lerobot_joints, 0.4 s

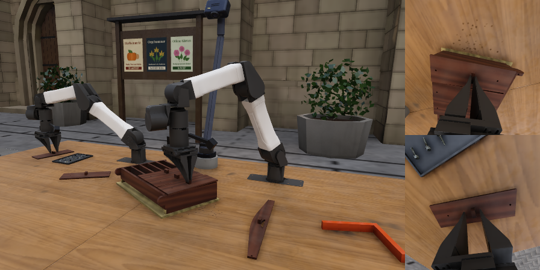R joints -84 55 47 79 90 21, 124 -740 21, 0 1 -100, 97 -26 0, 30. L joints 39 27 79 75 91 -81, 383 94 83, -1 2 -100, 86 -51 -2, 6. Camera 1119 433 368, -91 -37 -19, -38 93 1
{"right_j1.pos": -83.8, "right_j2.pos": 55.1, "right_j3.pos": 46.7, "right_j4.pos": 79.0, "right_j5.pos": 90.0, "right_j6.pos": 21.1, "right_grip.pos": 40, "left_j1.pos": 39.3, "left_j2.pos": 27.3, "left_j3.pos": 79.5, "left_j4.pos": 74.7, "left_j5.pos": 90.6, "left_j6.pos": -81.3, "left_grip.pos": 9}

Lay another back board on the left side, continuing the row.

{"right_j1.pos": -83.8, "right_j2.pos": 54.1, "right_j3.pos": 47.4, "right_j4.pos": 78.5, "right_j5.pos": 89.7, "right_j6.pos": 21.1, "right_grip.pos": 40, "left_j1.pos": 39.8, "left_j2.pos": 27.3, "left_j3.pos": 79.5, "left_j4.pos": 74.7, "left_j5.pos": 90.6, "left_j6.pos": -80.7, "left_grip.pos": 0}
